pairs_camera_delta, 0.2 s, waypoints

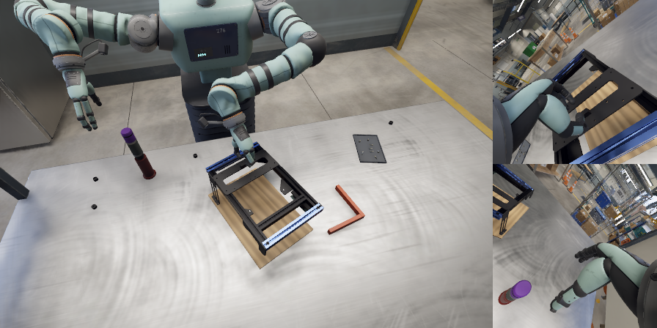R -404 -134 674, 4 63 77, 20 75 -63, 81, tips 13 -10 103, 18 89 104, 3 89 105. L -7 -5 754, 2 69 72, -63 -55 55, 12, tips 15 -22 91, 14 -57 92, 6 -37 62. Base. Camera 744, -4 -64 -77

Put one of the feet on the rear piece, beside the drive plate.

R: position x=+0 y=+0 z=+0 | L: position x=-1 y=-6 z=-7 rotation rx=+0.0 ry=+0.0 rz=+0.0 grip=+1 thumb thumb_x=+0 thumb_y=+0 thumb_z=+0 index index_x=+0 index_y=+0 index_z=+0 middle middle_x=+0 middle_y=+0 middle_z=-1 | base forward=+0 left=+0 turn_left=+0.0
